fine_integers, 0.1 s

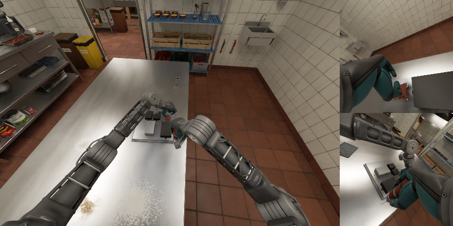R 491 52 969, -2 0 -100, 74 67 -1, 27, tips 15 24 124, 24 65 125, 6 66 126, -10 43 55. L 688 138 844, 1 -2 -100, -58 81 -2, 6, tips 17 -32 107, 18 -62 108, 6 -43 74, -10 -40 66. Base. Head 14 52. Camera 232 19 1485, 59 15 -79, 25 -97 0
49113,5166,96919,-12650,-28496,84,2657,1522,2368,12415,2362,6457,12534,619,6594,12581,-1044,4305,5536,68784,13814,84364,9591,-29910,285,603,1717,-3170,10656,1776,-6223,10812,624,-4323,7387,-998,-4034,6573,0,0,0,2529,9153

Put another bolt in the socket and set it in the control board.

49102,5142,97061,-12646,-28494,79,1158,1765,5467,11318,2114,4843,11941,539,5016,11898,-1062,4221,5577,69641,13904,82708,9634,-29928,282,597,1722,-3150,10660,1762,-6231,10806,617,-4336,7417,-997,-4034,6583,4,8,1,2520,9155
